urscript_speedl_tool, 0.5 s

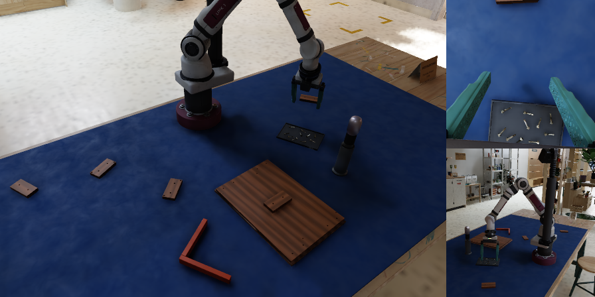R 306 658 1031, 14 95 27, 89 0 -46, 80. Camera 741, 0 65 76, 100 -1 0

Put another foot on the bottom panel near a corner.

speedl(in_tool([0.187, -0.025, 0.103, 0.09, 0.27, -0.19]), a=5)
rq_move(1)
